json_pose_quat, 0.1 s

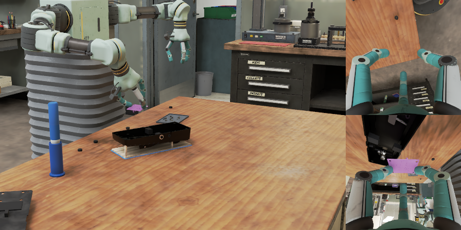R 541 -329 168, 8 58 -81, -85 47 25, 50, tips 0 -34 146, 30 19 146, -26 15 145. L 378 327 220, 0 0 -100, -98 -22 0, 70, tips 0 43 147, 37 -22 146, -37 -21 147. Base. Camera 1443 -1809 576, -44 86 -26, 89 46 0
{"right": {"position": [0.541, -0.329, 0.168], "rotation": [0.179, -0.452, 0.838, 0.248], "gripper": 0.050, "thumb": [0.000, -0.034, 0.146], "index": [0.030, 0.019, 0.146], "middle": [-0.026, 0.015, 0.145]}, "left": {"position": [0.378, 0.327, 0.220], "rotation": [0.000, 0.780, -0.626, 0.001], "gripper": 0.070, "thumb": [0.000, 0.043, 0.147], "index": [0.037, -0.022, 0.146], "middle": [-0.037, -0.021, 0.147]}, "base": [0.000, 0.000, 0.000]}

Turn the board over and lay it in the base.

{"right": {"position": [0.546, -0.358, 0.163], "rotation": [0.160, -0.383, 0.885, 0.212], "gripper": 0.036, "thumb": [0.000, -0.030, 0.145], "index": [0.026, 0.014, 0.145], "middle": [-0.025, 0.015, 0.145]}, "left": {"index": [0.037, -0.021, 0.147]}}
